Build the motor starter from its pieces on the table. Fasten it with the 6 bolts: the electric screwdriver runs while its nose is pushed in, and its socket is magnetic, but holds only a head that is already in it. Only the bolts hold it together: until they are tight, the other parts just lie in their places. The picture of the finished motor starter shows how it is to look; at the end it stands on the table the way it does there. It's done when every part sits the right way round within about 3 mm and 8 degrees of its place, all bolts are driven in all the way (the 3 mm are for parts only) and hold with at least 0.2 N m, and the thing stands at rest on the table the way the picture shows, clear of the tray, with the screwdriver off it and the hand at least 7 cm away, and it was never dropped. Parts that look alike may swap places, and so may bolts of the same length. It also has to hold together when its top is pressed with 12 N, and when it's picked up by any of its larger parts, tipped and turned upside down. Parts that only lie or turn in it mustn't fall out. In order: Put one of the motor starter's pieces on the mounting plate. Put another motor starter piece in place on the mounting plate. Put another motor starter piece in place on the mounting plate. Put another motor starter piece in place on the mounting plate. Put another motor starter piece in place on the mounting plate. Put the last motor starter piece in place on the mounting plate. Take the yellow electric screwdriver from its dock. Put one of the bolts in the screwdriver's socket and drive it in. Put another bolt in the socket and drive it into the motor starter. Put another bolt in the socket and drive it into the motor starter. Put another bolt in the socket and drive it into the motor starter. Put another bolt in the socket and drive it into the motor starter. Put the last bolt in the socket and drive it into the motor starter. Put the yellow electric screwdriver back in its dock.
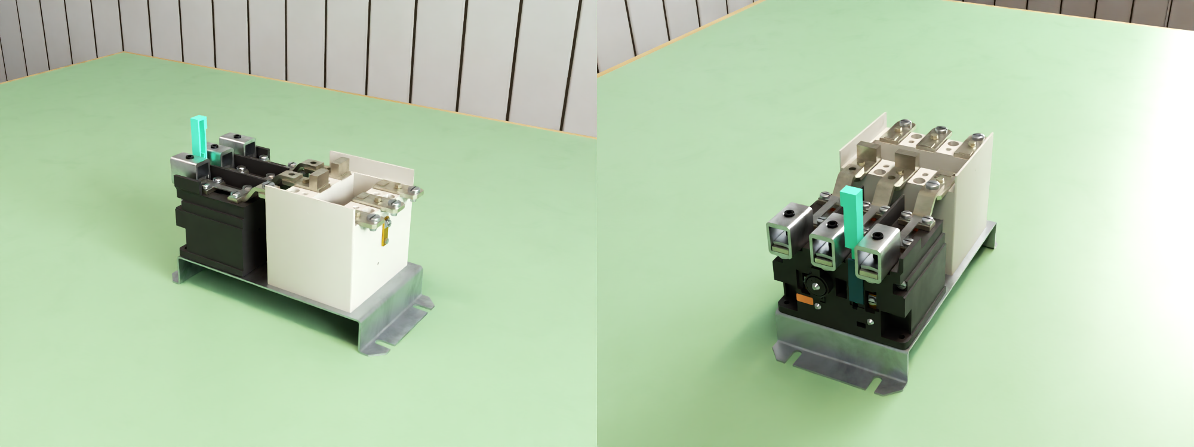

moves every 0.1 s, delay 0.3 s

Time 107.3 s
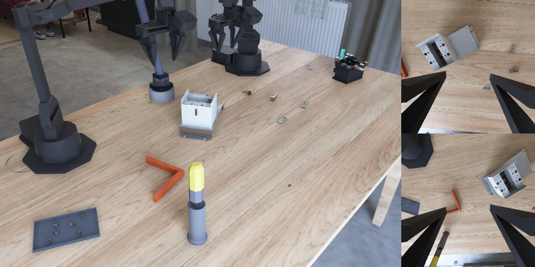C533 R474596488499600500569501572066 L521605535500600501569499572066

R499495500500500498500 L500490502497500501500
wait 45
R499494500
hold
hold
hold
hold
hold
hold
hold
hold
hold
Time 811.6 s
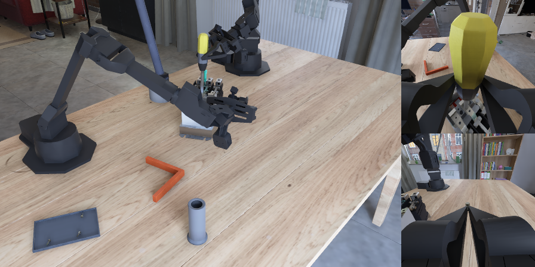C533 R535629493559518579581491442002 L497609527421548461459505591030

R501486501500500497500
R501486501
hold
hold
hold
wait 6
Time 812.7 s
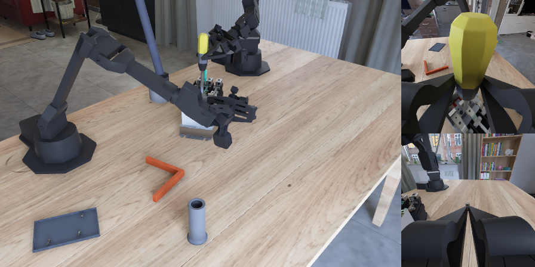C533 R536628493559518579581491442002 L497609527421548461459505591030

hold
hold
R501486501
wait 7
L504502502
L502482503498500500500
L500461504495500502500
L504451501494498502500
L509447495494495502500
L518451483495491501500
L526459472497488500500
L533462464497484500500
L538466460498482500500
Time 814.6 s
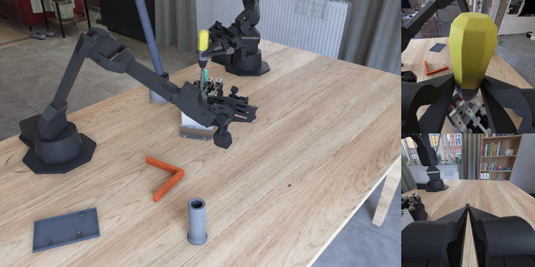C533 R536628493559518579581491442002 L498606526422549461457504590030

L542468457498480500500
L544465457497479500500
L545463458497479500500
L545462460497479499500
L543466463496480499500
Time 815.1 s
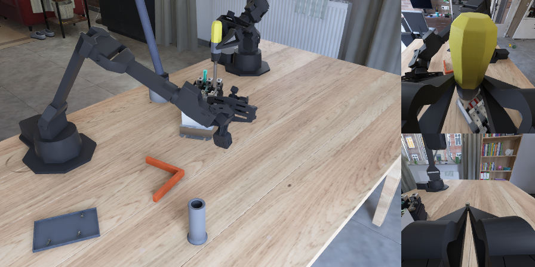C533 R536628493559518579581491442002 L509597514431550447440503580030

L540473467496482499500
L531484475496486500500
L521491484496490500500
L510485494494495500500
L502474502492498500500
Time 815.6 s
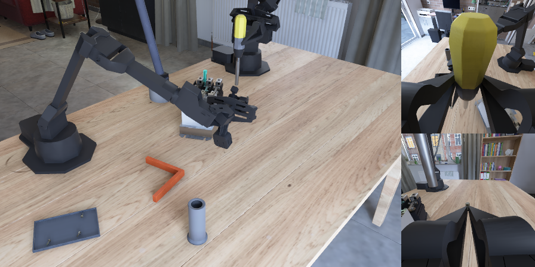C533 R536628493559518579581491442002 L527589497450552430420504560030

L499472506
L498472507
hold
hold
hold
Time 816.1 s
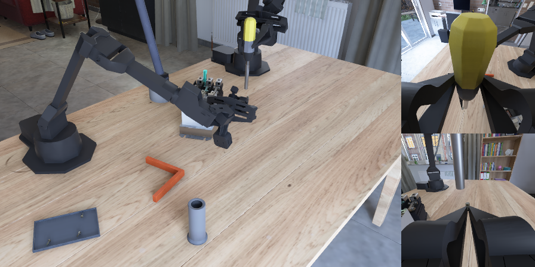C533 R536628493559518579581491442002 L530590494455551427417506555030

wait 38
L501475507
L503478507
L505481507
L507480507
L506479507
L504477507
L501476507
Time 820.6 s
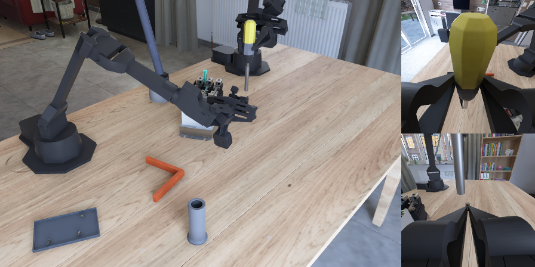C533 R536628493559518579581491442002 L531592494455551427417506556030

L499474507
L498475506
L498476506
L498477505
hold
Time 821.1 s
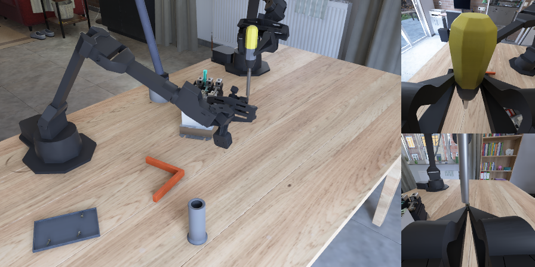C533 R536628493559518579581491442002 L532595494455551427417505555030

hold
hold
hold
L498476506
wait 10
L499478505
L500481504
L501484503
L500487502
L500489501
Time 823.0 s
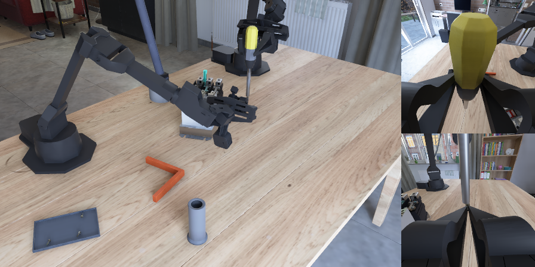C533 R535628493559518579581491442002 L532595494455550426417506555030

L500491500
L500492500
hold
hold
hold
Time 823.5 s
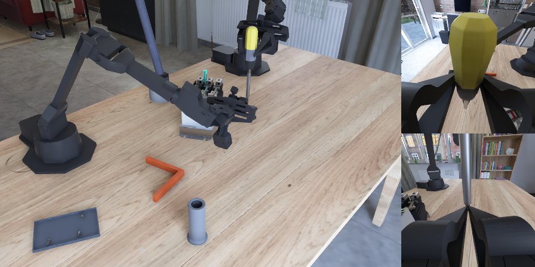C533 R535629493559519579581491442002 L532596494454548425417507555030

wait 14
L501492502
L502493504
L503496504
L503498505
L503499505
L503500505
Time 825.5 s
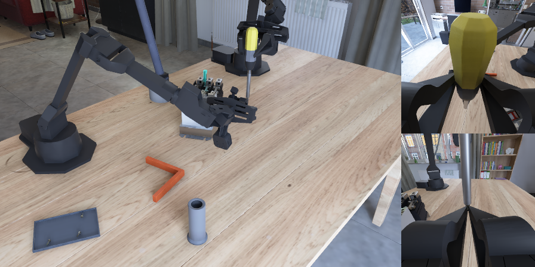C533 R535629493559519579581491442001 L532597494454548425417507555030

L503498505
L503498504
L503496503
L503493503
L502490502
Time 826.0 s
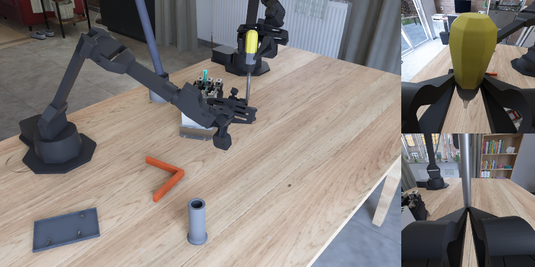C533 R535630493558520579581491442002 L532598494454547425417507555030

L500489502
L497488503
R500487500499500497500 L500484501496500500500
hold
hold
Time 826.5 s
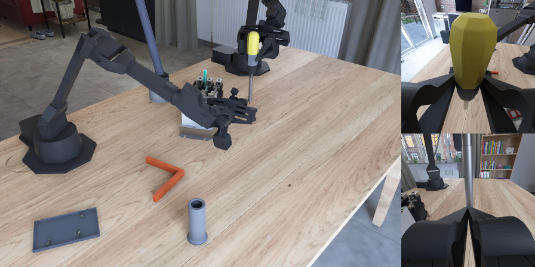C533 R536629493559519579581492441000 L533600495455549425417507555030

hold
L501484501
hold
L501484501497499501500
hold
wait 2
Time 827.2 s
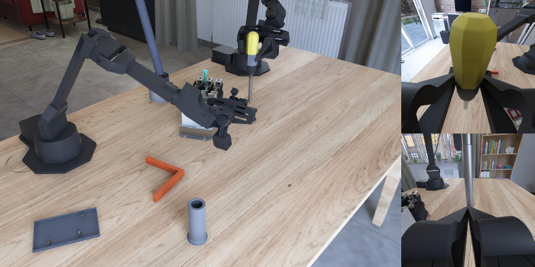C533 R535630493559519579581492442000 L533599495455548425417508555030

hold
hold
hold
hold
hold
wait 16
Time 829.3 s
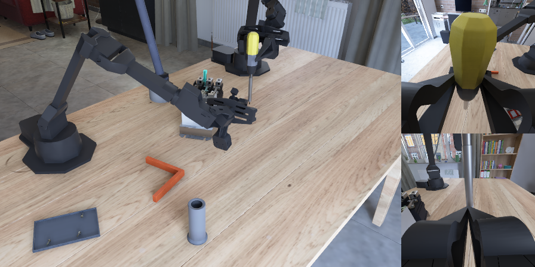C533 R535630493559519579581492442000 L533600495455548425417508555030

hold
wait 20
R501487500500500497514
R501487500500500497509
hold
hold
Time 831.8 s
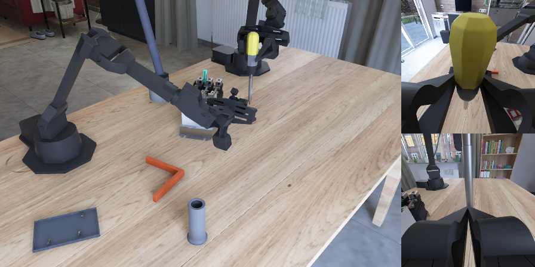C533 R535630493559520579581492442000 L533600495455548425417508555030

R501487500500500497510 L501482501
L501478501
L501473501
L501466501
L501463501
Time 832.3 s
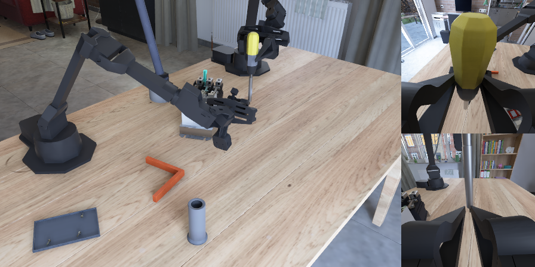C533 R535630493559520579581492442011 L533600495455548425417508555030

L501464501
L501468501
hold
hold
hold
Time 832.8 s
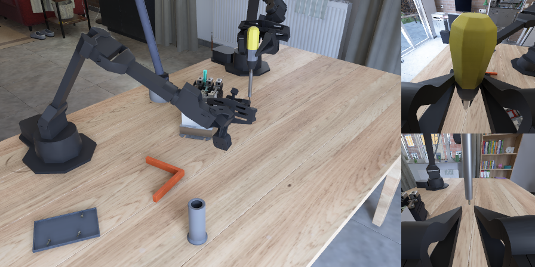C533 R535630493559519579581492442018 L533595495455549425417507555030

hold
hold
hold
hold
hold
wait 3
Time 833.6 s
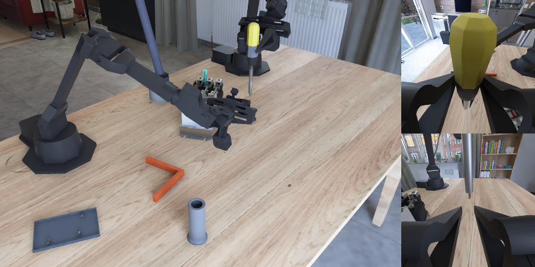C533 R535630493559519579581492442018 L533593495455549425417507555030

hold
hold
hold
hold
hold
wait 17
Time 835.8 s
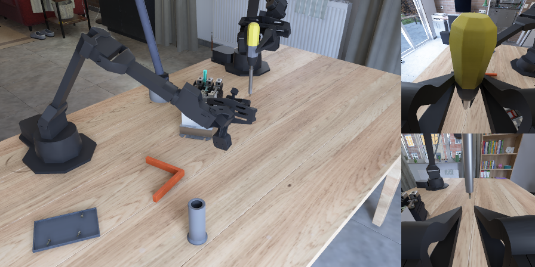C533 R535630493559519579581492442018 L533593495455549425417508555030

hold
hold
hold
hold
hold
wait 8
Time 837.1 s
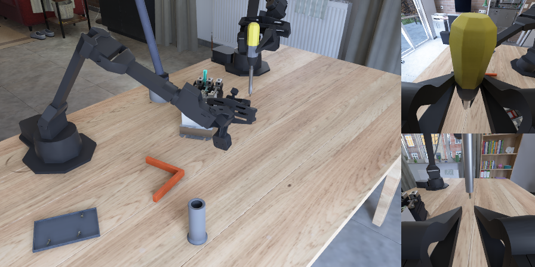C533 R535630493559519579581492442018 L533593494455549425417508555030

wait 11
R500486500 L499481502496500501500
R497483496497500496500 L495475508495502501500
R492480491494499495500 L489467517494505501500
R483481480490498495500 L479467527495509501500
R473482470486498496500 L470466538496514501500
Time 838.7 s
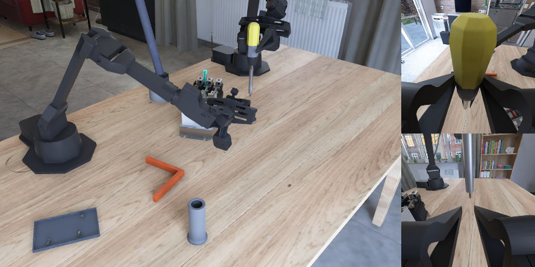C533 R535630493559519579581492442018 L533593494455549425417508555030

R463484462483497497500 L461465547495518501500
R456489457481496499500 L455468552496521501500
R451493455480496500500 L452473555496523501500
R449496454480496501500 L452477556497523502500
R447498454480497502500 L456480553496522502500
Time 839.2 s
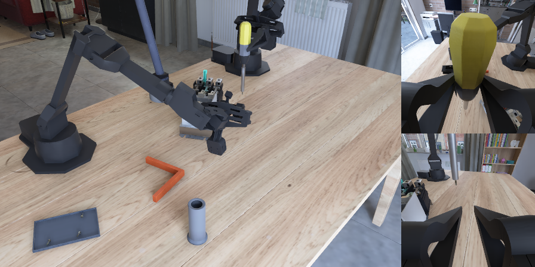C533 R527632484556531577583485446018 L525594503445550434426507567030

R447499454480498503500 L461483547496519503500
R447499453480498503500 L471486536496514503500
R448497452480498503500 L480489525496509503500
R448497450480499504500 L488496515497505502500
R449498449480500504500 L493503508498502502500
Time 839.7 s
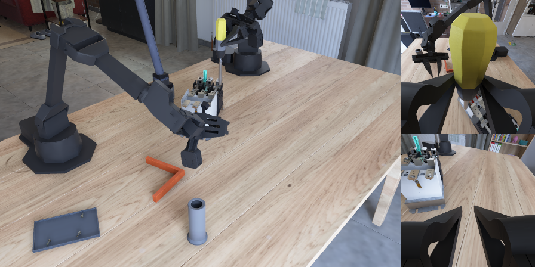C533 R510638468549551570586479454018 L510596518429551452446504584030

R449499449480500505500 L495500504498501502500
R449499450480500506500 L497496502
R448499449480501506500
R447499449480501507500
R447500450480501507500
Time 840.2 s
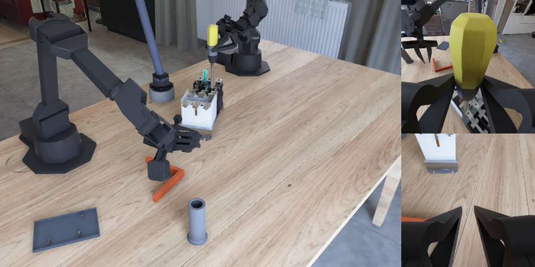C533 R491643449542571556589477461018 L505602523425551459453503588030

R447500452480501508503
R447500452480501508500
R446499451480501509497
R444498450480500509500
R443498450481500510500
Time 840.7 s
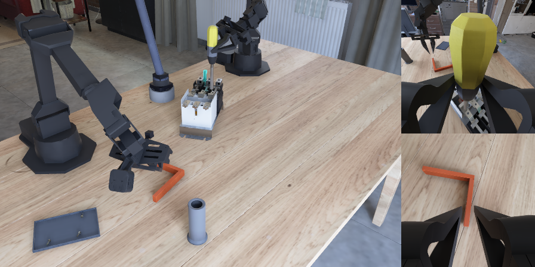C533 R470648431532587538592481466020 L505603523425551459453503588030

R441498450481500510500
R440498452482501511500
R443505458484501511500
R448513465488500511500
R460517474491500508500
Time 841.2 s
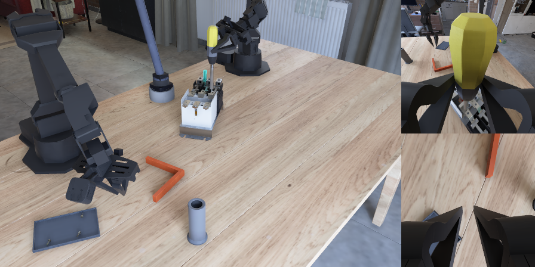C533 R449652413518597518595488470017 L505603523425551459453503588030

R472520481494500506500
R483519489
R490516494
R495510497
hold
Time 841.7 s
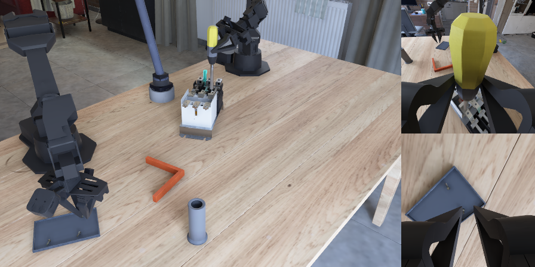C533 R430658399504600503595497470017 L505603523425551459453503588030

hold
hold
hold
hold
hold
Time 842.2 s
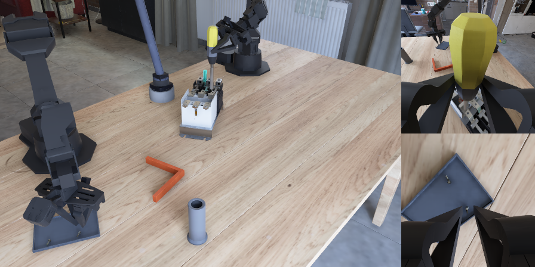C533 R429661398503600502595498470017 L505603523425551459453503588030

hold
hold
hold
hold
hold
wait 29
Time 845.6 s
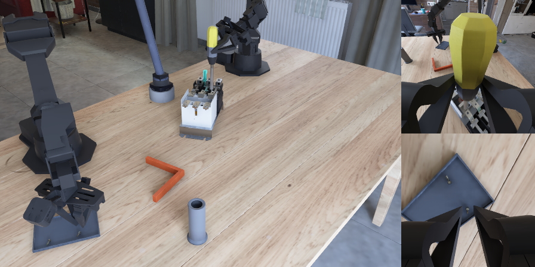C533 R429661399503600502595498470017 L505603523425551459453502588030

hold
hold
hold
hold
hold
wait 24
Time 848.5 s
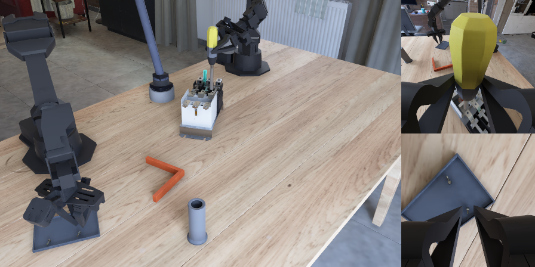C533 R429662399503600502595498470017 L505603523425551459453502588030

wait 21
R499499498 L499488500
R499501498 L501491499
R498503498499500500497 L502494498
R498506499500500500507 L502496498
R497508499 L501498498
R498507499 L500498499
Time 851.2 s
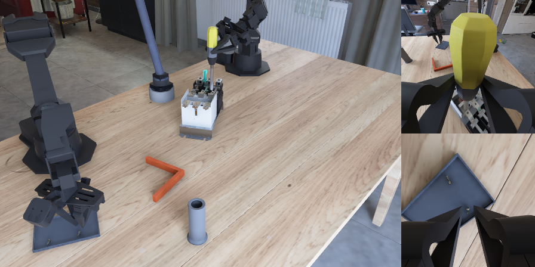C533 R429662399503600502596498470017 L505604523425551459454502589030

R499506499 L500498499
hold
L499495499
L499494499
hold
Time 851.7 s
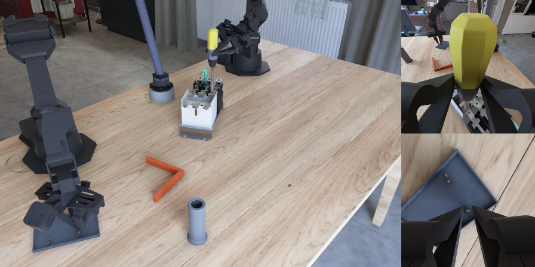C533 R428664398503600503596498470014 L505605523424551459454503589030

hold
hold
hold
hold
hold
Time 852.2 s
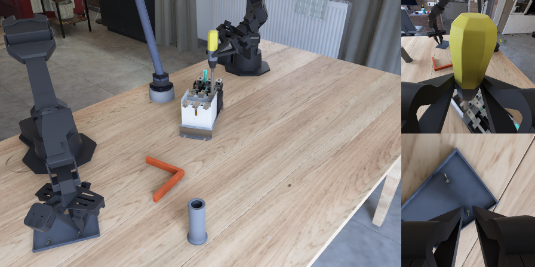C533 R428665398503600502596498470014 L505606523424551459454503588030

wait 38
R500501500
R501503500
R501505501 L498492501
R501506501
R501505501
R501505501
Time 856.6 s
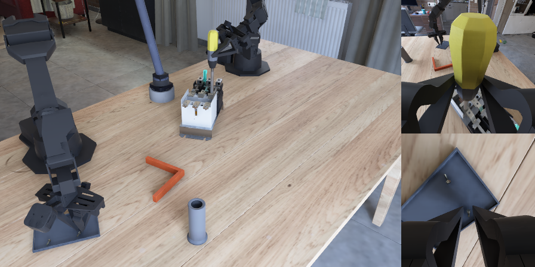C533 R428665398503600503595498470014 L505606523424550458453503588030

hold
hold
R501502501500500500487
hold
hold
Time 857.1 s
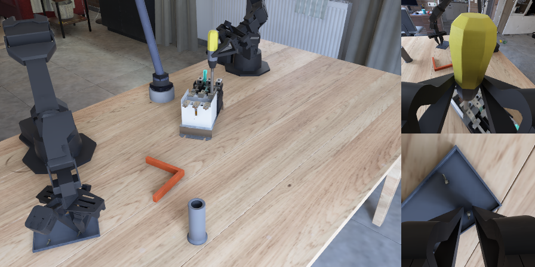C533 R428667398503600502595498470013 L505606523424550458453503588030

hold
hold
hold
hold
hold
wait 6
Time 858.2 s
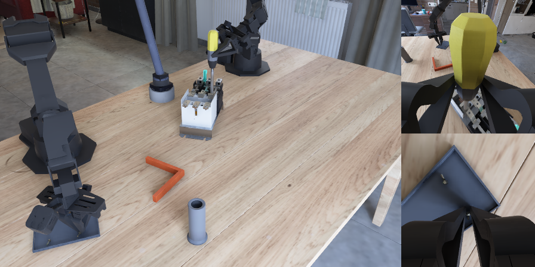C533 R429667398503600502595497470006 L505606523424550458453503588030

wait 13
L498491501
L498490501
L498489501
L498488501
hold
hold
hold
L498487501
L498487501498500501500
hold
hold
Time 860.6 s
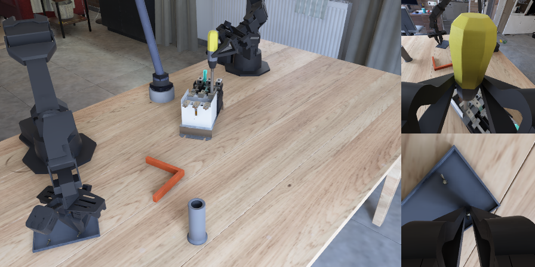C533 R429667398503600502595497470006 L505606523425551458453502588030

hold
hold
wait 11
L498489501
L499492501
L498492501
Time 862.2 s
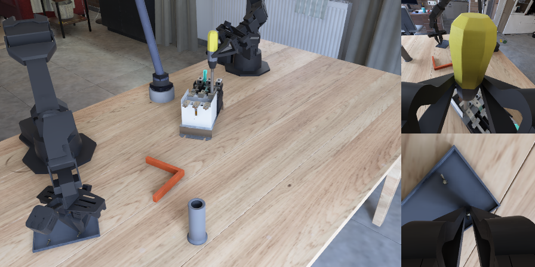C533 R429667398503600502595497470006 L505606523425551459453502588030

L497492502
hold
L497491501
hold
hold
hold
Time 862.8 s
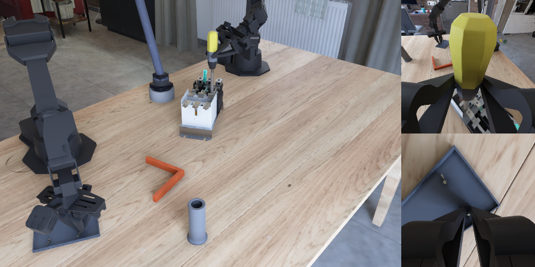C533 R429667398503600502595497470006 L505607523425551459453503588030

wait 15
L498491501
L500494500
L501497500
L503498501
L504499502
